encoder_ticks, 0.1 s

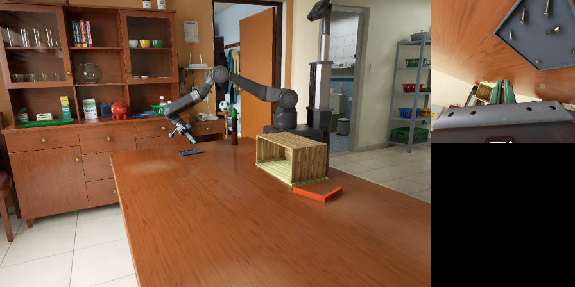R joints -3 76 41 36 102 14, 627 99 841, -56 54 -63, -40 -84 -37, 6. Torso joints 483. Base. Camera 626 1699 1210, -7 -97 -23, -100 8 -3
2019,2908,2509,2452,3206,2205,6,483,0,0,2048

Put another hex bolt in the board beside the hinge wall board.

1965,2865,2556,2433,3183,2055,0,483,0,0,2048
